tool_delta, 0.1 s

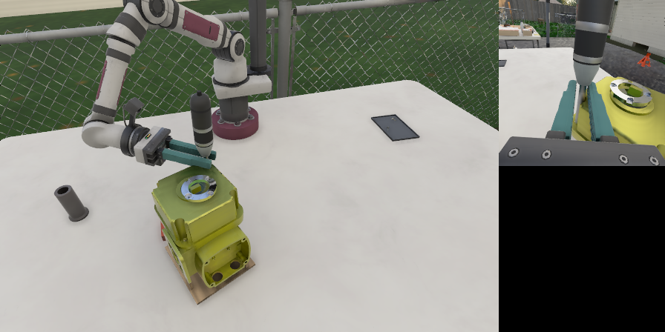R -97 354 435, 96 14 -25, -25 0 -97, 17. Camera 561, -2 65 76, 100 4 0

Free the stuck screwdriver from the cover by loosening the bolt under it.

R500500500481500503500
